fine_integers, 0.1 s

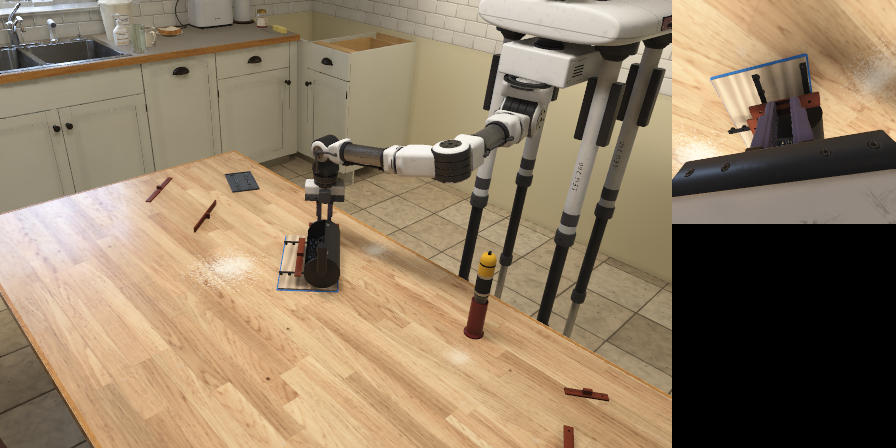R 689 -303 84, 0 0 -100, -74 67 0, 17. Base. Camera 1633 766 891, -59 -64 -50, -75 66 4
68862,-30253,8419,12667,-28722,-25,1696,0,0,0

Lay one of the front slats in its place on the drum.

68939,-30188,8323,12666,-28721,-25,1012,0,0,0
